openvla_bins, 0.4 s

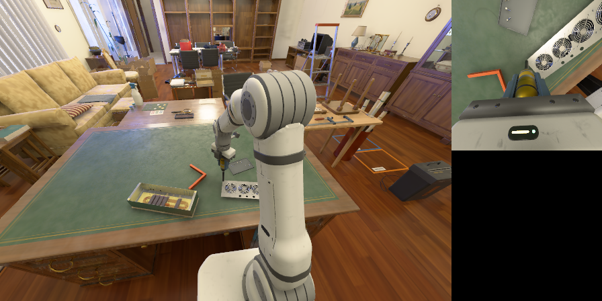R -13 73 758, -1 75 67, 75 44 -49, 33. Base. Camera 709, 0 -75 -66

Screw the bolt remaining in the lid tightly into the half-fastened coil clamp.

128 121 122 128 128 128 0 128 128 128
